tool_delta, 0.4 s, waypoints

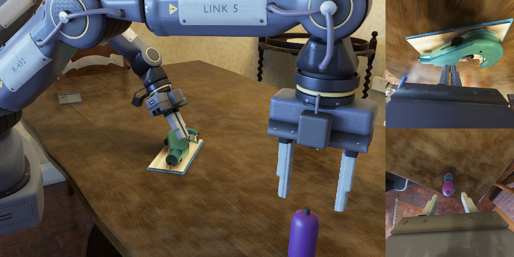R 149 271 470, 0 100 -1, 89 0 -46, 58. L -24 451 1084, 45 79 -41, 56 10 82, 6. Base. Camera 511, 0 37 93, 100 -1 0

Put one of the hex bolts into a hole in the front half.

R500500500 L502501502499501500495 B500500500
